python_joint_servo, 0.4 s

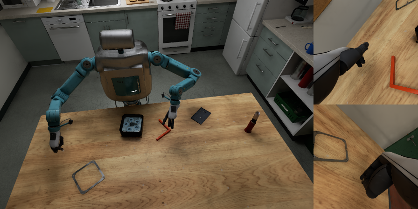R joints 48 50 -22 94 40 -81 26, 587 -417 902, -2 -3 -100, 98 -19 -1, 0, tips 21 44 81, 17 48 125, 6 44 74. L joints 37 63 -27 126 53 -74 31, 480 288 902, 1 0 -100, -97 25 0, 0, tips 64 -96 79, 23 -80 105, 5 -84 111. Torso joints 251. Base. Camera 1197 129 1902, -66 6 -75, 12 99 -3
right.servo_j([0.838, 0.875, -0.379, 1.646, 0.702, -1.415, 0.459])
right.gripper.move(0.000)
right.move_thumb(0.021, 0.044, 0.081)
right.move_index(0.017, 0.048, 0.125)
right.move_middle(0.006, 0.044, 0.074)
left.servo_j([0.645, 1.098, -0.463, 2.198, 0.922, -1.295, 0.539])
left.gripper.move(0.000)
left.move_thumb(0.064, -0.096, 0.079)
left.move_index(0.023, -0.080, 0.105)
left.move_middle(0.005, -0.084, 0.111)
torso.move(0.251)
base.move(0.000, 0.000, 0.000)

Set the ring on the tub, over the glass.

right.servo_j([0.836, 0.876, -0.379, 1.645, 0.702, -1.413, 0.458])
right.move_index(0.017, 0.048, 0.124)
left.servo_j([0.647, 1.097, -0.464, 2.198, 0.921, -1.297, 0.539])
left.move_index(0.023, -0.081, 0.105)
left.move_middle(0.005, -0.085, 0.111)
base.move(0.004, -0.009, 0.000)
